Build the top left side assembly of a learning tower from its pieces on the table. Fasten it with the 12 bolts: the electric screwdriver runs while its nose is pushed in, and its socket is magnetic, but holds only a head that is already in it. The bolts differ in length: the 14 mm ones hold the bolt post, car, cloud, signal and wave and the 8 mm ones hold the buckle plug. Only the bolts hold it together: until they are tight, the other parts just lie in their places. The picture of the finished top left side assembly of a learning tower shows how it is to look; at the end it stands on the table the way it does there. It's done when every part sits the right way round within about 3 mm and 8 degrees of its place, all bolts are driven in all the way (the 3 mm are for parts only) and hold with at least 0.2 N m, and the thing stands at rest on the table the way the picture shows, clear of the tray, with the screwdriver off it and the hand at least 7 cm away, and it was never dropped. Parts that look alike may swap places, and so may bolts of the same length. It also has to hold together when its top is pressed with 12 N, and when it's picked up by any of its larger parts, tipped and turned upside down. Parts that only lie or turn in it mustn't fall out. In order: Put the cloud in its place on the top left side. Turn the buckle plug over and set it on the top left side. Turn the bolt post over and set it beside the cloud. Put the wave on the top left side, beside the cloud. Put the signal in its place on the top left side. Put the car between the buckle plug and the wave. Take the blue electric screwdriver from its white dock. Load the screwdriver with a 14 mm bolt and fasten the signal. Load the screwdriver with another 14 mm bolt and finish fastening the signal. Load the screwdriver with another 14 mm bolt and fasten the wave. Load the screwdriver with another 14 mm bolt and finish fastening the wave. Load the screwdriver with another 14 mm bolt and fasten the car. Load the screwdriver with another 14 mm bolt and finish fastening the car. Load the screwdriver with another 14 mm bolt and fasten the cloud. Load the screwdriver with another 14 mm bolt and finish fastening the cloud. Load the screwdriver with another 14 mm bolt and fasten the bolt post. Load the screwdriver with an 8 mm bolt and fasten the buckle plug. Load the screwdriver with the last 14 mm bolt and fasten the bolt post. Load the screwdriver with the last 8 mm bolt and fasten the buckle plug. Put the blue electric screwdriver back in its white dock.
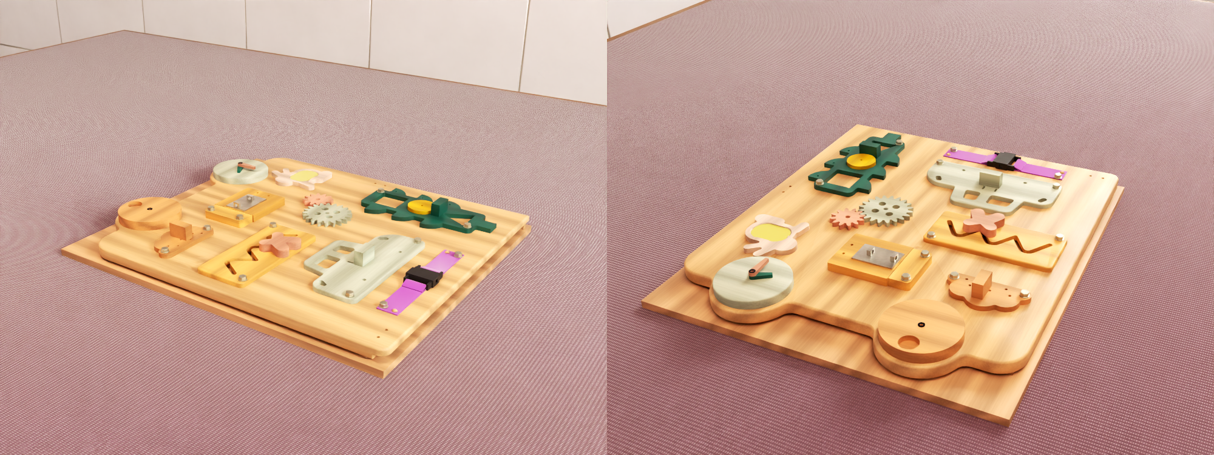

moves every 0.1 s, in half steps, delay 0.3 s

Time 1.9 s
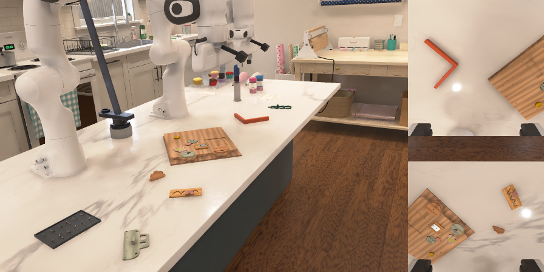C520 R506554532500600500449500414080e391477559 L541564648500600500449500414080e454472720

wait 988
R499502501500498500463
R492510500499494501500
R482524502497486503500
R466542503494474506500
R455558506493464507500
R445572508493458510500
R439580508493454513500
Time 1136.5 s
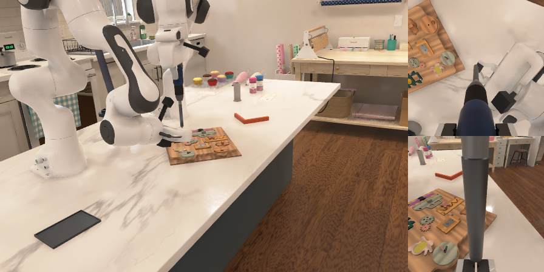C520 R476597546566527570573500431002e391480542 L476552546502600499477500403034e480498666

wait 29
R500500500500500500514
R500500500500500500511
hold
hold
hold
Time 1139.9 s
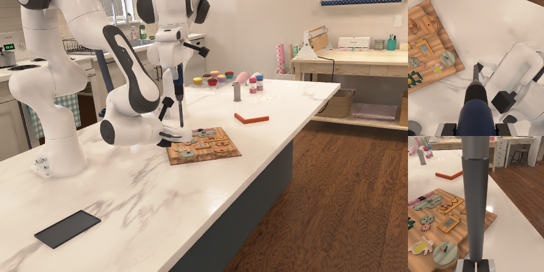C520 R476597546566527570573500432002e391480542 L477552546502600499477500403034e480498666

hold
R500502500
R496502496 L500496500
R489502489 L501496501
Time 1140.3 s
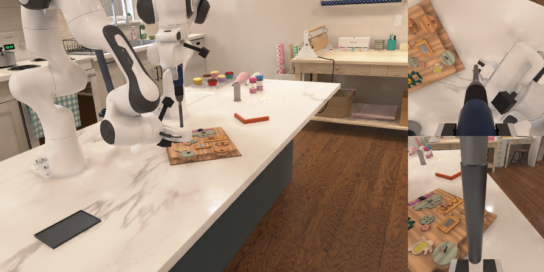C520 R476597546566527570573500432013e391480542 L476553546501600499477500403034e480498666

R477498475 L506498508
R467494465 L512500514
R455488451 L517502531500502500500e515480531
R448482444 L519506549501506501500
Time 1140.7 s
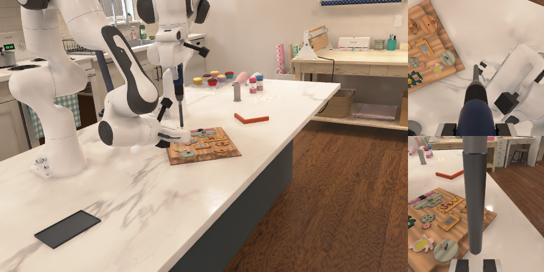C520 R474598544566527570573500432013e390480541 L477553546501600499477500403034e480498666

R445480441 L525512569501510501500
R448480447 L522518583500512500500
R460484458 L524520593500514500500
R474488472 L523520597501514501500
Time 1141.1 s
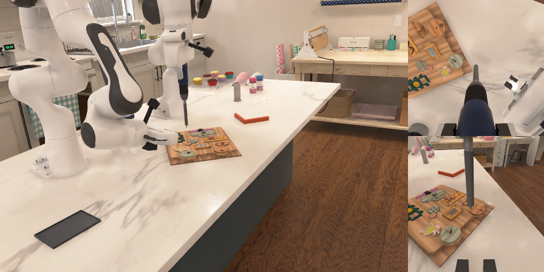C520 R465595533566527570573500431013e386479541 L480554554501600499474500403034e483494673

R488496486 L526522597503514500500
L523524597503516500500
R500500500 L523526597503516500500
L523526597501514499500
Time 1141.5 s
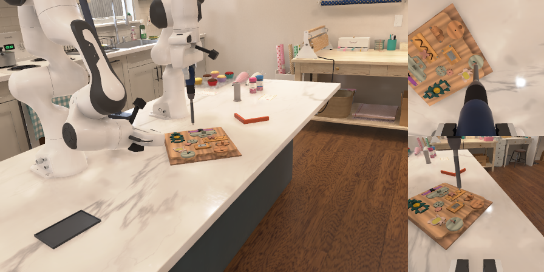C520 R457592526566527570573500431013e381478541 L486559574501600498464499407034e478482689

L526524597501514499500
L526522597501514499500
L526522597501514499500
L523522594501514499500
